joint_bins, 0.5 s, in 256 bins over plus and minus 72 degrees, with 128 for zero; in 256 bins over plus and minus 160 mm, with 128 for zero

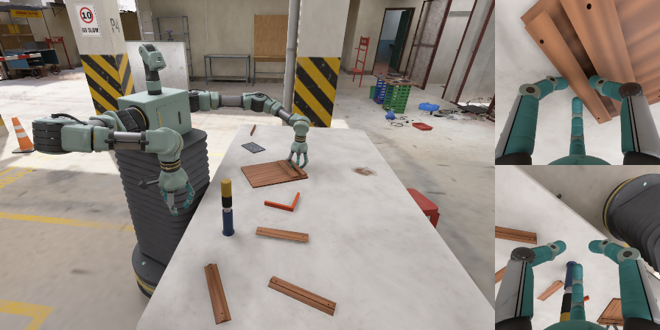R joints 125 62 -127 117 -107 94 84, 414 -341 170, 0 0 -100, -45 89 0, 39, tips 0 -28 146, 24 14 147, -24 14 146. L joints 89 41 -110 56 -105 87 -146, 601 407 27, -1 2 -100, -70 -71 -1, 34, tips 0 28 147, 20 -13 146, -20 -12 146. Torso joints 298. Base. Camera 958 -850 702, -42 78 -47, 88 47 0

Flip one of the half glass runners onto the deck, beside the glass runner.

128 128 128 128 128 128 128 71 128 128 128 128 128 128 128 128 128 128 128 128 128 128 128 128 34 128 133 130 128 125 129 127 125 129 128 128 128 128
